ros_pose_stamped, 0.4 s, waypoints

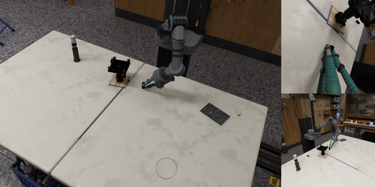R 488 16 38, -8 -63 -77, -9 -76 64, 18. Base. Camera 1529 473 1098, -64 -30 -71, -46 89 4
pose: {position: {x: 0.4877, y: 0.0165, z: 0.0384}, orientation: {x: 0.939, y: -0.054, z: -0.021, w: 0.339}}
gripper: {position: 0.0180}
base: {forward: 0.0000, left: 0.0000, turn_left: 0.000}

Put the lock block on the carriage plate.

pose: {position: {x: 0.4770, y: -0.0444, z: 0.1390}, orientation: {x: 0.989, y: -0.002, z: -0.062, w: 0.130}}
gripper: {position: 0.0000}
